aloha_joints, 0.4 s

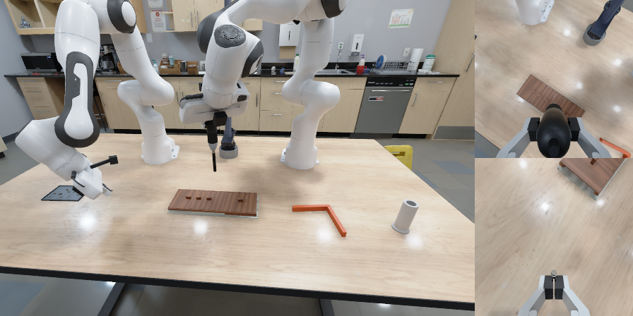R joints -5 15 -3 141 38 48 12, 471 -360 85, -20 48 -86, 79 59 14, 2. L joints 44 -3 -7 126 31 71 -124, 389 2 307, -44 -28 -85, -54 84 0, 33. Camera 1050 144 532, -88 -8 -46, -9 100 -1
[0.771, -0.047, -0.123, 2.204, 0.541, 1.243, -2.160, 0.41, -0.089, 0.255, -0.047, 2.463, 0.658, 0.841, 0.209, 0.02]

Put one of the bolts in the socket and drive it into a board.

[0.771, -0.047, -0.123, 2.203, 0.541, 1.245, -2.160, 0.02, -0.062, 0.285, 0.071, 2.479, 0.962, 0.908, 0.257, 0.00]
